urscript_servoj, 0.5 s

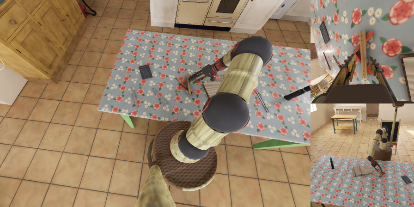R joints 49 19 53 69 35 62 -51, 477 -305 833, 21 52 -83, -29 -78 -56, 45. Torso joints 190. Base. Camera 32 167 1658, 38 -13 -91, -31 -95 0
servoj([0.8541, 0.3401, 0.9205, 1.2003, 0.6075, 1.0742, -0.8966])
rq_move(168)
set_torso([0.190])
set_base([0.000, 0.000, 0.0000])

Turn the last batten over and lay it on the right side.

servoj([0.6196, 0.1292, 0.9247, 1.3858, 0.1451, 0.7338, -0.3682])
set_base([0.000, 0.000, -0.0001])
